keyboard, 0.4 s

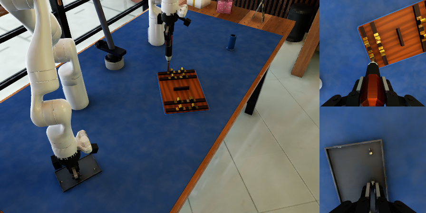R -298 828 512, 0 100 0, 45 0 -89, 7. L 45 651 1130, 1 100 1, -23 1 -97, 30. Camera 1617, 0 70 72, 100 0 0

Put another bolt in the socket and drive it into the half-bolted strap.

R> f1 x5 L> s1 x30
